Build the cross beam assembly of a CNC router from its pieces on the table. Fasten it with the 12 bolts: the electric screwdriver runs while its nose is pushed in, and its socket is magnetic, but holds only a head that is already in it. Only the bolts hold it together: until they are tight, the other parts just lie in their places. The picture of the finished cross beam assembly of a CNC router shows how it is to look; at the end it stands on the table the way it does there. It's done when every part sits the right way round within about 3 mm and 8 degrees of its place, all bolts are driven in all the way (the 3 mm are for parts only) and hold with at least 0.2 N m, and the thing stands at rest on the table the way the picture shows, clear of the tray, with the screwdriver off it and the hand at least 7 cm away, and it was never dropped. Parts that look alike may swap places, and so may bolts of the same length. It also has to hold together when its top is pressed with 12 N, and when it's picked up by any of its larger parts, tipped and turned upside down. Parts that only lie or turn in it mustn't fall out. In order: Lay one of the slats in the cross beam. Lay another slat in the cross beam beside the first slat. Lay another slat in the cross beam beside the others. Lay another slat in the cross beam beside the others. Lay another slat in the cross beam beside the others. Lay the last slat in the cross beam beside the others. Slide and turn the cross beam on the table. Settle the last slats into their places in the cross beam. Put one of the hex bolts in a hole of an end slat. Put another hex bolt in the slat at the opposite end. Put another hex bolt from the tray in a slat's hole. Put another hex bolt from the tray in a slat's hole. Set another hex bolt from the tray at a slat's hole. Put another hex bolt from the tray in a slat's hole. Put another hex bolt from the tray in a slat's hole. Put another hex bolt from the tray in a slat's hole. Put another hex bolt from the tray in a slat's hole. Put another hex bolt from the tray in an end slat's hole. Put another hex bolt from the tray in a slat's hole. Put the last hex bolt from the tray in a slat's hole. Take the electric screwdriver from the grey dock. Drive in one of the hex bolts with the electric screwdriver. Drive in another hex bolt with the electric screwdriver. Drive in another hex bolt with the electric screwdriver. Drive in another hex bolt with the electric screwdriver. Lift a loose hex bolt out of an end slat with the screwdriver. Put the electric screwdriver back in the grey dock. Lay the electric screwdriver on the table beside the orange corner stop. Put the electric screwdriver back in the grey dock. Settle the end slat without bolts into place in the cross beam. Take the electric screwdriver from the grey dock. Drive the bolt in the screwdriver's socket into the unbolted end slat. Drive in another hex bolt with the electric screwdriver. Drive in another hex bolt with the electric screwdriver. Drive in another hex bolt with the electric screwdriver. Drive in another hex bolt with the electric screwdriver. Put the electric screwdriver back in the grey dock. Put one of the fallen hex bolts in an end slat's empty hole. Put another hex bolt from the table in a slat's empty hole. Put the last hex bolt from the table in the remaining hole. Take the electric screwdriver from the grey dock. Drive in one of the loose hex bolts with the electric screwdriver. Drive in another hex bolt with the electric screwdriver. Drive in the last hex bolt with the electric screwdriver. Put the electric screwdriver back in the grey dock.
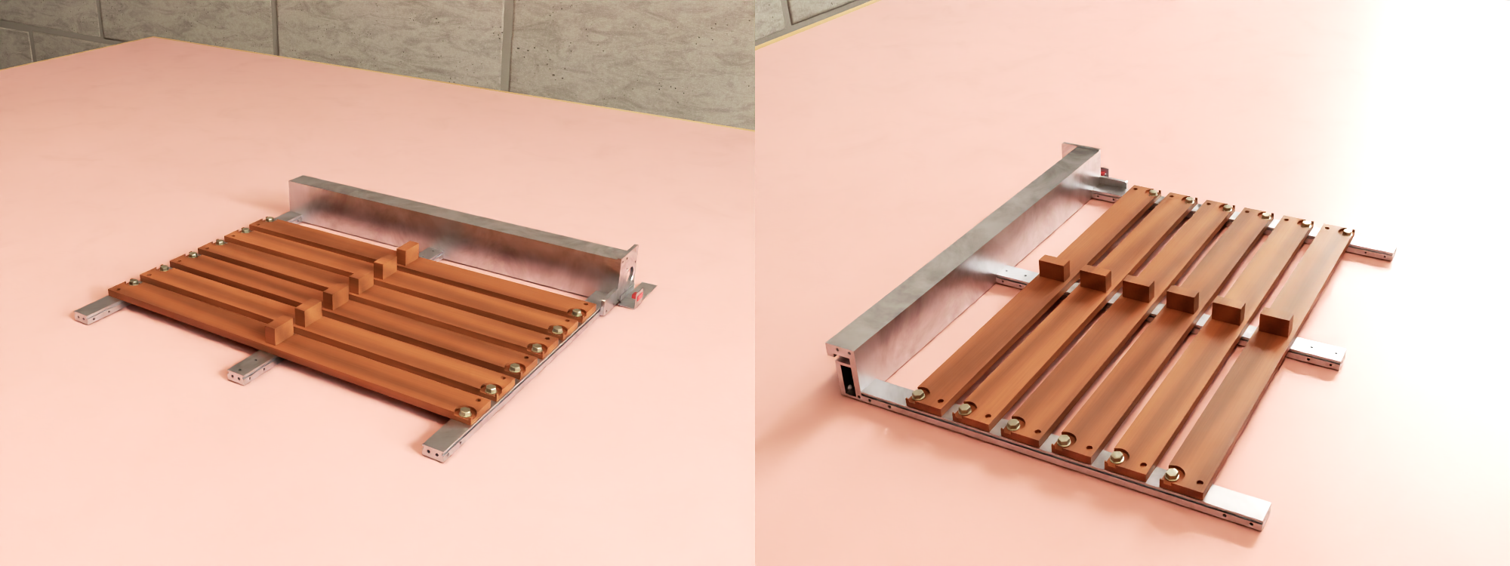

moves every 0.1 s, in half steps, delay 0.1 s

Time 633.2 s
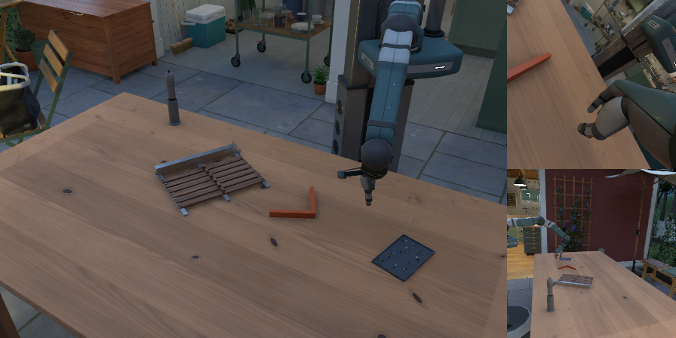C534 R579698516512599497517501599015t516526624i515568625m506544574e596595558

R465500512500508500500 B515500467
R460502515500508500500 B519499457
R461502516500508500500 B523499448
R462500518500508500500 B526499441
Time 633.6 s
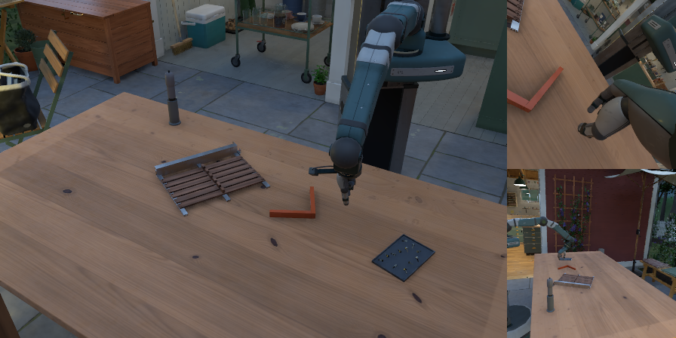C534 R561698517511599495531501595015t516526624i515568625m506544574e584596557

R468500517500508500500 B529498435
R475500518502508499500 B531498428
R479500516502506499500 B533498425
R484500513500504500500 B535498422
